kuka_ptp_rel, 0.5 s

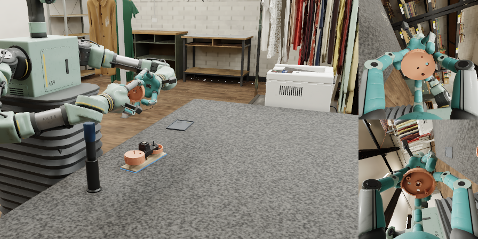R joints 59 51 -59 100 -40 55 -48, 491 -82 291, 1 100 1, -71 1 -71, 69, tips 0 -43 146, 38 21 146, -36 20 146. L joints 72 35 -77 102 -32 31 -71, 493 -69 291, -1 -100 0, 26 0 96, 74, tips 0 44 147, 39 -22 147, -39 -23 147. Torso joints 305. Base. Camera 1097 -1095 555, -38 88 -30, 92 40 0

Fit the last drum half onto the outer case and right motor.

R: GRIP(77.7)
R: SET_thumb({thumb_x 0.0, thumb_y -17.7, thumb_z 3.0})
R: SET_index({index_x 20.7, index_y 12.5, index_z 4.7})
R: SET_middle({middle_x -20.2, middle_y 13.8, middle_z 5.5})
L: GRIP(54.3)
L: SET_thumb({thumb_x 0.0, thumb_y -16.1, thumb_z -4.1})
L: SET_index({index_x -18.9, index_y 12.0, index_z -5.9})
L: SET_middle({middle_x 20.7, middle_y 12.4, middle_z -5.9})
